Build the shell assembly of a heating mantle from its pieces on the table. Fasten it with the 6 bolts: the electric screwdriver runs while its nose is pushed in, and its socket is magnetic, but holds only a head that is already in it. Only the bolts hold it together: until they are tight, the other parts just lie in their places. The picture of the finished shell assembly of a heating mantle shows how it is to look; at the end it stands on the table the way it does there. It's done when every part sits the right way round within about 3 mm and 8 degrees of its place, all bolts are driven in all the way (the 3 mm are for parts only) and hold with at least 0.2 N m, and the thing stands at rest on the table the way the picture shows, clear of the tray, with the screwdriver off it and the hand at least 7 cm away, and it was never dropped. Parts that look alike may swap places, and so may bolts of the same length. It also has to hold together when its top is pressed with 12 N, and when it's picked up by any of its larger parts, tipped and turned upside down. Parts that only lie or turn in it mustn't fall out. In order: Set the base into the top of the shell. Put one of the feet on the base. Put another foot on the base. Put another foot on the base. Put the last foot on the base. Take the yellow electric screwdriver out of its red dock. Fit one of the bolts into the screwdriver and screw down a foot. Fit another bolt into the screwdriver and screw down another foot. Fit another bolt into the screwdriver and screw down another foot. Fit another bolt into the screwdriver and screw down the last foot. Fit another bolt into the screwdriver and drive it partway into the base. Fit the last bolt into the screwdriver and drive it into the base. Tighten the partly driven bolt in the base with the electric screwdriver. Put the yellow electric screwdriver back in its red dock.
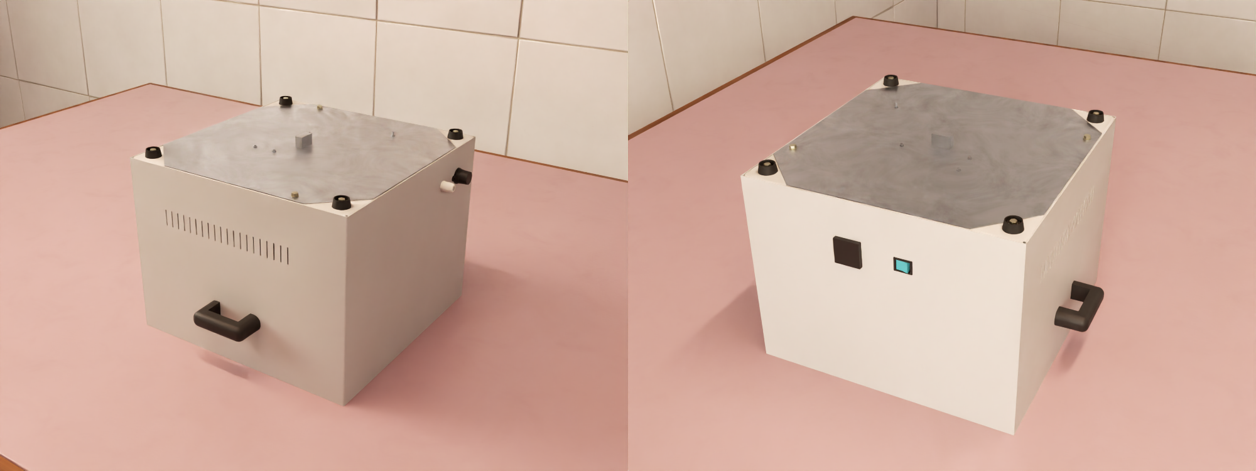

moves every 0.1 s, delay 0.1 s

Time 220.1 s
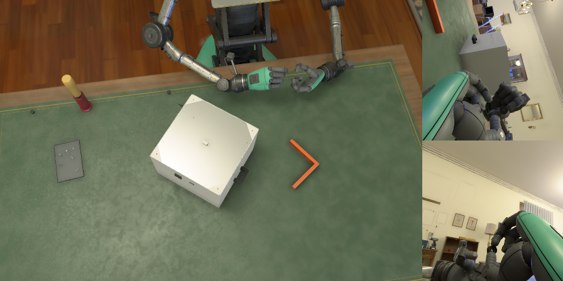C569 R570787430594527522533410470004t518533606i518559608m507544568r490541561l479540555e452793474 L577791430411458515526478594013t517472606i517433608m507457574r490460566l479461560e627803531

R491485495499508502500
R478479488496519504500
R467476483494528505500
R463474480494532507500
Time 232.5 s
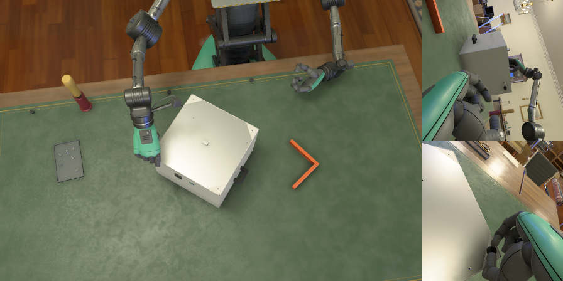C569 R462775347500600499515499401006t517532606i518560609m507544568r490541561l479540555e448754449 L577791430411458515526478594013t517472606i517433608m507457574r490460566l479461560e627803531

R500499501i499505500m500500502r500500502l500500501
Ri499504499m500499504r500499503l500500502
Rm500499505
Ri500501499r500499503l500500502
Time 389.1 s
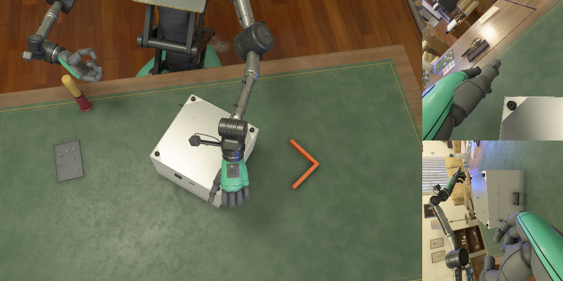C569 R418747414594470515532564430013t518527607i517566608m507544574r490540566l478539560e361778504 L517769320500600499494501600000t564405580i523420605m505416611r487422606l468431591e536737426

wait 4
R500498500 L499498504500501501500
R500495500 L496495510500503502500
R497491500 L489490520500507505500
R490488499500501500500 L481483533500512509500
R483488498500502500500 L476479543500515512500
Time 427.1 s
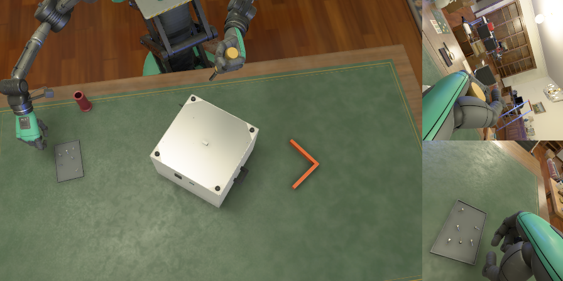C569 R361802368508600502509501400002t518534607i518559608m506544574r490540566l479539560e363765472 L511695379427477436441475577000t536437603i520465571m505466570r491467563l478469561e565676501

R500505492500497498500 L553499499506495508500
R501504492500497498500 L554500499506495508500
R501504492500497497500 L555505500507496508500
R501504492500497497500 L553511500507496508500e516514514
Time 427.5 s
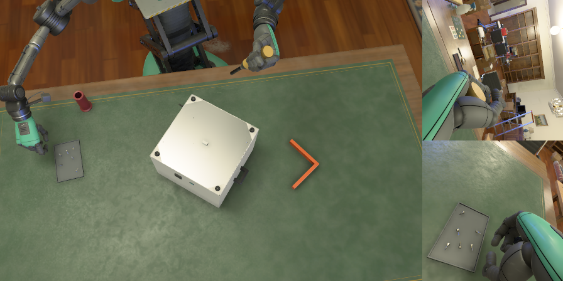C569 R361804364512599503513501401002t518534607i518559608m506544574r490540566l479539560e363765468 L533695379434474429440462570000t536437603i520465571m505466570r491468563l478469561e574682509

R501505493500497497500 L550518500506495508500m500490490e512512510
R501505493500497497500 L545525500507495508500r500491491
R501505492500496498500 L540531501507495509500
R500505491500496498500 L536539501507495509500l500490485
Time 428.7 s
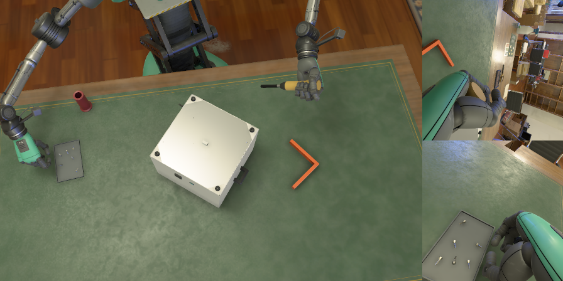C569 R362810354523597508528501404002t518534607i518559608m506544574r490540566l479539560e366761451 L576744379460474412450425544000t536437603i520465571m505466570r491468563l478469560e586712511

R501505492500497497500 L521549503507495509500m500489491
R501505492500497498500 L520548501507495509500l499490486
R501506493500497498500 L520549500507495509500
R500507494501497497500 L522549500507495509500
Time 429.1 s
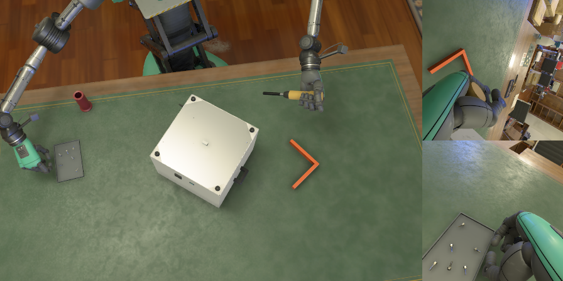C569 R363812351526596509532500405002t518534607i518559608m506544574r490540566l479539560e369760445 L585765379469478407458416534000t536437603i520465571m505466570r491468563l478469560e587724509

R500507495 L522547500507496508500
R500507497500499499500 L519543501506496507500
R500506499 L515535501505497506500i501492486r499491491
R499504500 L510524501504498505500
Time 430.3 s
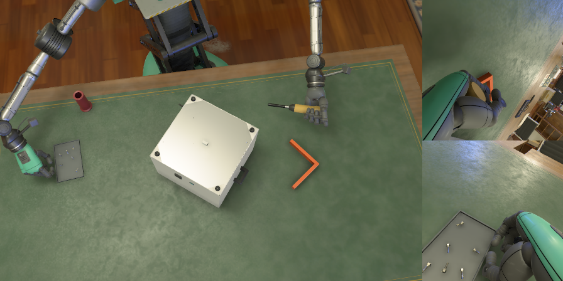C569 R363816349528595511534500406002t518534607i518559608m506544574r490540566l479539560e371759440 L596789380480483404469408523000t536437603i520464571m506466570r491467563l478469560e583741507

hold
hold
hold
Li500492486
hold
hold
hold
hold
hold
hold
hold
Lr499491491
hold
hold
hold
hold
hold
Li501492486r500491491
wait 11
Lm500490490
hold
hold
hold
hold
hold
hold
hold
Lm500489491
hold
hold
hold
hold
hold
hold
hold
Li501492485
Ll500490487
R500500501
R502501501
R504503502500501500500
R508507505500503500500
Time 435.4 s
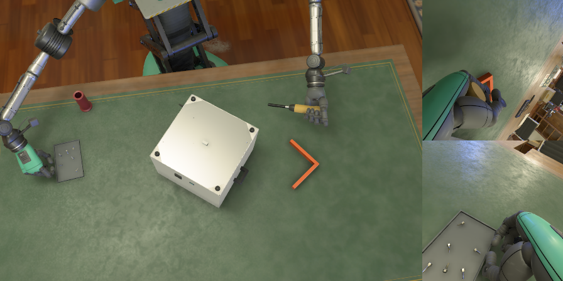C569 R364817349528595510534500406002t518534607i518559608m506544574r490540566l479539560e371760441 L596789380480483404469408523000t536437603i520464571m506466570r491467563l478468561e583740507

R511510507500505499500
R510511506499504499500
R506509504499503500500
R503507503 Ll500491486
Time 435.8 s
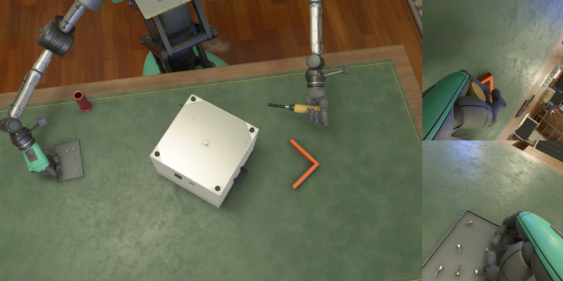C569 R368821351529595508529499404002t518534607i518559608m506544574r490540566l479539560e371764447 L596789380480483404469408523000t536437603i520464571m506466570r491467563l478468561e583741507

R500506502
hold
hold
Lm499490491
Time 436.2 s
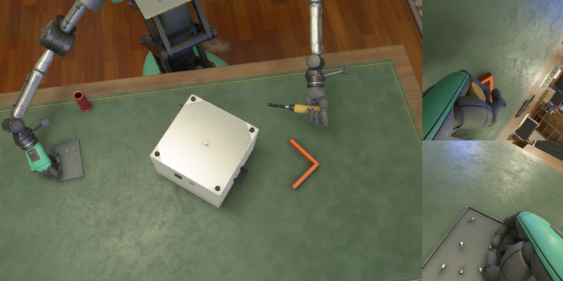C569 R368823352529595508528499404002t518534607i518559608m506544574r490540566l479539560e371765448 L596789380480483404469408523000t536437603i520464571m505466570r491467563l478468561e583740507

hold
hold
R500500500
R500501500
R500502500
R500503501
R500499500 Ll499491486
R500499500t499500500
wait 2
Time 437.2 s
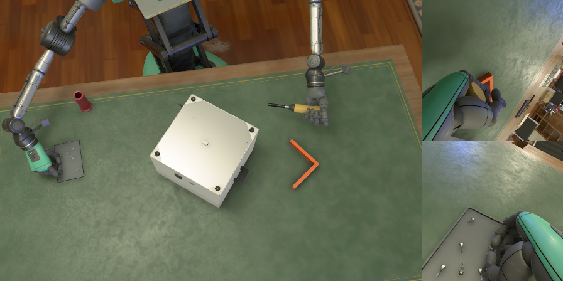C569 R368823351529595508528500404002t518534606i518560608m506544574r490540566l479539560e371765447 L596789379480483404469408523000t536437603i520464571m505466570r491467563l477469561e583741507

hold
Li500492486m500490491l500491486
Lr499492490
R500501501
R500502501
R500502500
R500499500 Lr500491491l500491485
Rt501500501
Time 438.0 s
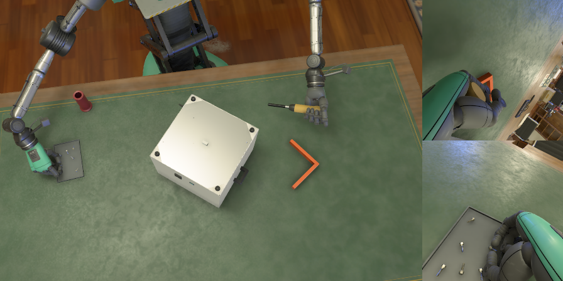C569 R368823352529595508528499404002t517535606i518559608m506544574r490540566l479539560e371765447 L596789380480483404469408523000t536437603i519464571m505466570r490468563l478469561e583740507

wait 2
Ll501490486
hold
Rt500501500i500499500 Li501492486
Rt500502499i500498499m500500499r500500499l500500499
R500501500t500504498i501496498m501500497r500500497l500500497
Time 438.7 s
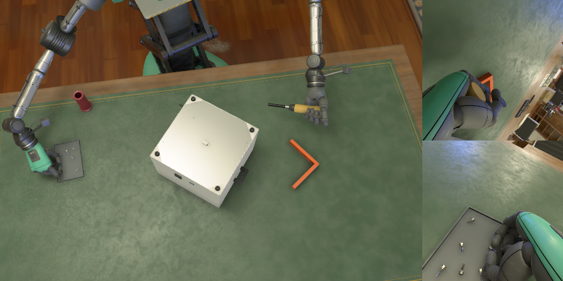C569 R368823352529595508528499404001t518535607i518559608m506544574r490540566l479539560e371765447 L596789380480483404469408523000t536437603i520464571m505466570r491468563l478469560e583740507

Rl501500497
R500501501m500500497r500500497 Lm500489491
Rt499498501i499502501m500500502r500500502l500500502
Rt499498502i499500502 Ll500491486
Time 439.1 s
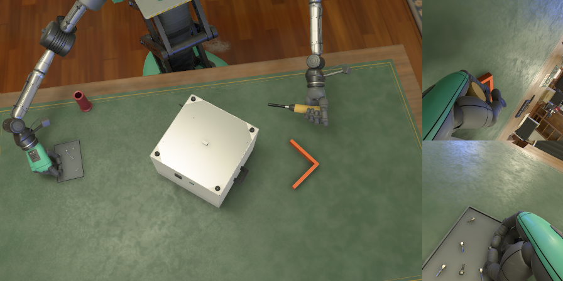C569 R368823352529595508528499404000t518539605i519556606m506544571r490540563l479539557e371765447 L596789380480483404469408523000t536437603i520464571m506466570r491468563l478469560e583740507

R499501500t500501502i500497502m500500503
Rt500503501
Rt500504500i501495500 Lr500491492
R500501501t499504500
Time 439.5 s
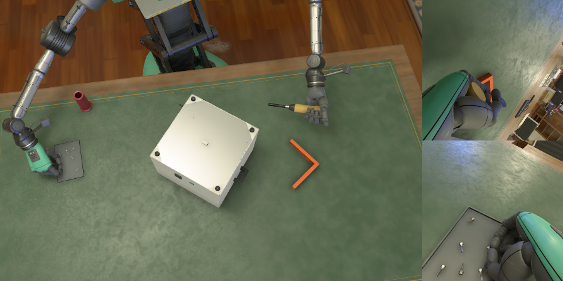C569 R368823351529595508528499404000t518540606i519553608m506543574r490540566l479539559e372765447 L596789380480483404469408523000t536437603i520464571m506466570r491467563l478469560e583740507

Rt500499500i500499500
Rt500502498i500497498m500500499r500500499l500500499
Rm500500497r500500497l500500497
Rt500504498i500496498l501500497 Ll499491486
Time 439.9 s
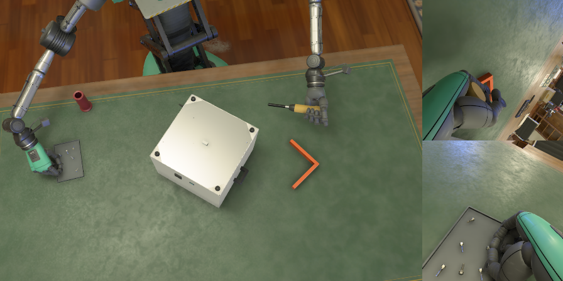C569 R368823352529595508528499404000t518540606i519553608m506543573r490540565l479539558e371765447 L596789380480483404469408523000t536437603i520464571m506466570r491467563l478469560e583741507

Rm500500497r500500497
Rm500500497r500500497l501501498
Rm500500497l500500498e507506497
R500499500t501503498m500500497r500500497l500500498
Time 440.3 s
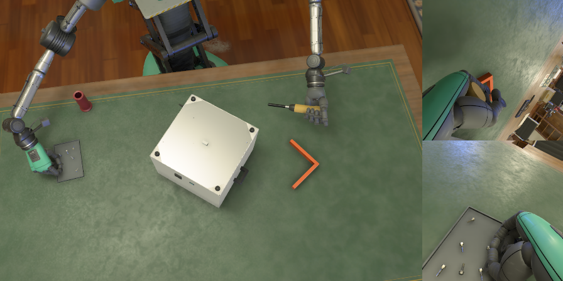C569 R368823352529595508528499404000t518540606i519553608m507544569r490540561l479540555e372766447 L596789380480483404469408523000t536437603i520464571m506466570r491467563l478469560e583740507

R500496500i501497498m500500497l500500498
R500492500t500503499r500501498 Ll500490486
R500489500m500501498l500501499
R500491501r500502499
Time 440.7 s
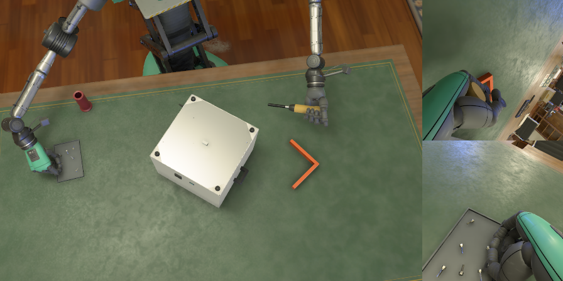C569 R368821352529595508528499404000t518540606i519553608m507544566r490541559l479540553e372766448 L596789379480483404469408523000t536437603i520464571m506466570r491467563l478469560e583741507

R500495501
Rm500500501
hold
Ll500490486
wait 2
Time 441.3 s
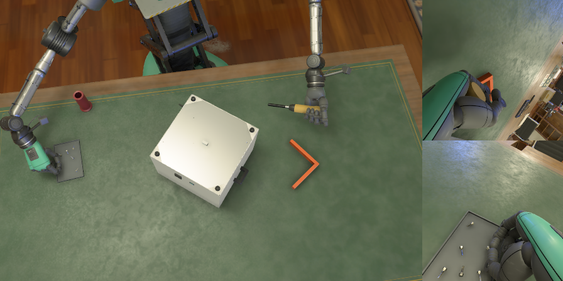C569 R368819352529595508528499404000t518540606i519553608m507544566r490542558l479541553e372766448 L596789380480483404469408523000t536437603i520464571m506466570r491467563l478469560e583741507

hold
hold
hold
Lr499491491
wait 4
Rt501503499 Lm500490490
hold
Lr500491491
hold
hold
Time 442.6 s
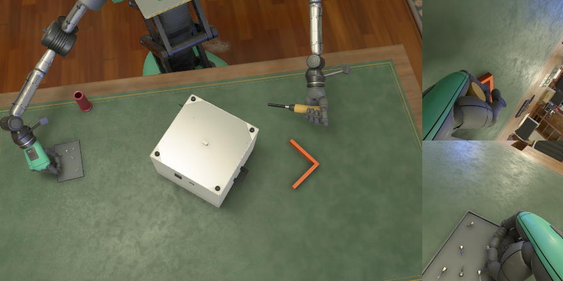C569 R368819352529595508528499404000t518540606i519553608m507544566r490542558l479541553e372766448 L596789380480483404469408523000t536437603i520464571m506466569r491467563l478469560e583741507

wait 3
L499495501
L497491501m499489491
L489499504
L478516507
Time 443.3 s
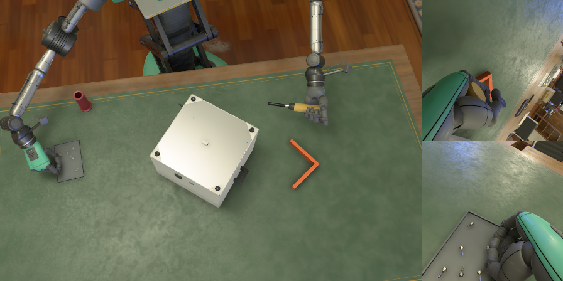C569 R368819352529595508528499404000t518540606i519553608m507544566r490542558l479541553e372766448 L594788380480483404469408523000t536437603i520464571m505466570r491467563l478469560e584738507

L474527508i501492485
L477527506
L484521504
L491514503
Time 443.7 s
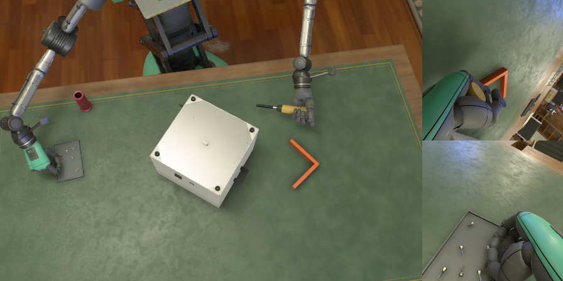C569 R368820352529595508528499404000t518540606i519553608m507544566r490542558l479541553e372766448 L585799383480483404469407522000t536437603i520464571m505466570r491467563l478469560e582744508

L497506501
Lm500489491
hold
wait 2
Ri500497499
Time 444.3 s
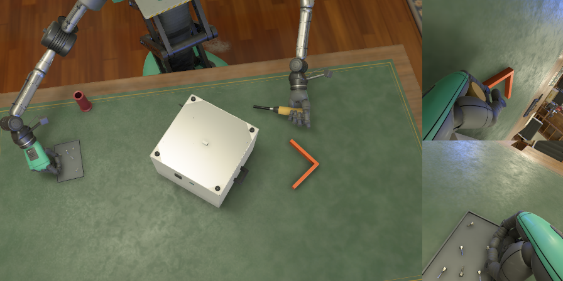C569 R368820352529595508528499404000t518540606i519553608m507544566r490542558l479541553e372766448 L584800383480483404469408523000t536437603i520464571m505466570r491467563l478469560e582745508

hold
hold
Rt500503498
hold
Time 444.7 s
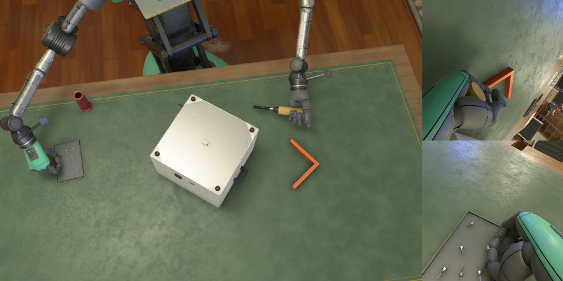C569 R368820352529595508528499404000t518540607i519553608m507544566r490542558l479541553e372766448 L584800383480483404469408523000t536437603i520464571m505466570r491467563l478469560e582745508

hold
hold
hold
hold
hold
hold
hold
hold
hold
Lm500490491
hold
hold
hold
hold
hold
hold
hold
hold
hold
hold
hold
Li500492486
hold
hold
hold
Li501492486
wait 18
R500499500 L500497501
R500498500 L501490501
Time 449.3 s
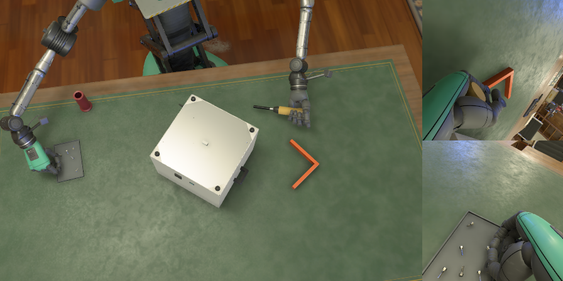C569 R368819352529595508528499404000t518540606i519553608m507544566r490542558l479541553e372766448 L584800383480483404469408523000t536437603i520464571m506466570r491467563l478469560e582745508

R499495500 L501479500
R499492501 L500464500e509460497
R499490501 L499453501e509448496
R500489501 L499449501
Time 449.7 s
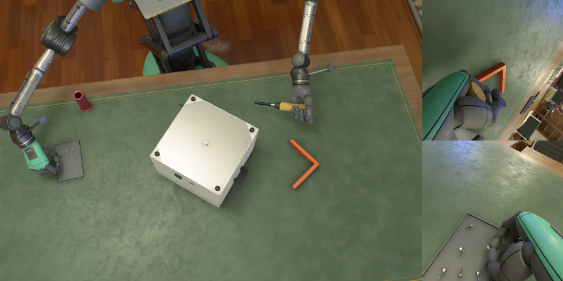C569 R368817352529595508528499404000t518540606i519553608m507544566r490542558l479541553e371766449 L584787383480483404469408523000t536437603i520464571m506466570r491467563l478469560e585731507

R500488500 L500449500l500490487e501446498
R500488500 L500448499e497446498
R500489500e497496500 L501446499e493447499
R500489500 L501446500e490448501
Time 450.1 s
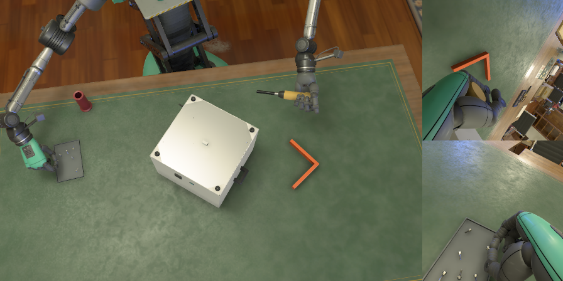C569 R368813352529595508528499404000t518540606i519553608m507544566r490542558l479541553e370765449 L584769383480483404469408522000t536437603i520464571m506466570r491467563l478469560e586715507

R500486499e498493500 L500444499e487450502
R500490501 L499452501
R500496502 L500467501
R500490498 L501467497
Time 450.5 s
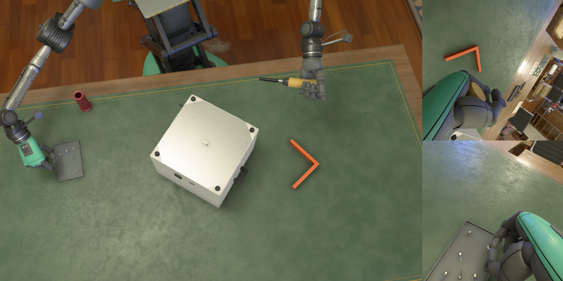C569 R368808352529595508528499404000t518540606i519553608m507544566r490542558l479541553e369764449 L584747383480483404469408522000t536437603i520464571m506466570r491467563l478469560e580693509

R500496501 L500483499
hold
hold
L500499500
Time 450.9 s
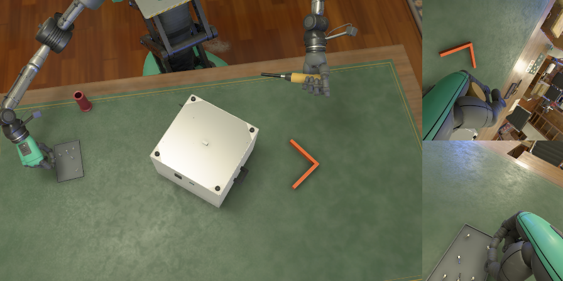C569 R368807352529595508528499404000t518540606i519553608m507544566r490542558l479541553e369763449 L584743383480484403469407522000t536437603i520464571m506466570r491467563l478469560e579691510

hold
hold
hold
Ll499491487 B502502493
B506506479
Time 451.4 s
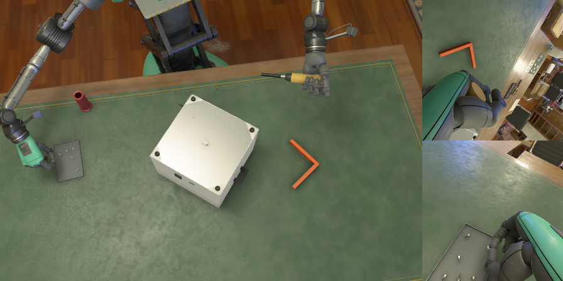C569 R368807352529595508528499404000t518540606i519553608m507544566r490542558l479541553e369763450 L584743383480483404469408522000t536437603i520464571m506466570r491467563l478469560e580691509

B511511461
B515515447
B519517437
B520518432
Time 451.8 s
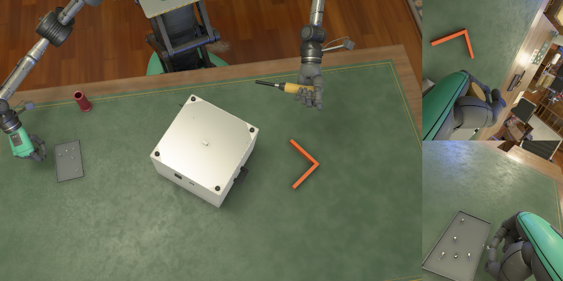C569 R355807363530595504516499401000t518540606i519553608m507544566r490542558l479541553e368763461 L573743367468483407472408526000t536437603i520464571m506466570r491467563l478469560e585691490

B520518431
Ll500490487 B518517437
B515515448
Lr499491492 B511511463
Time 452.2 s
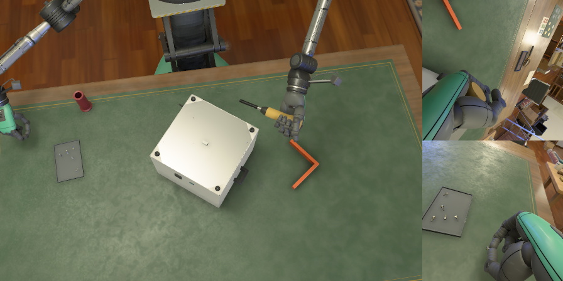C569 R338807382530595499497499400000t518540606i519553608m507544566r490542558l479541553e369763476 L553743345451483414478408531000t536437603i520464571m506466570r491467563l478469560e588691465

B506506480
hold
hold
Ll500490487
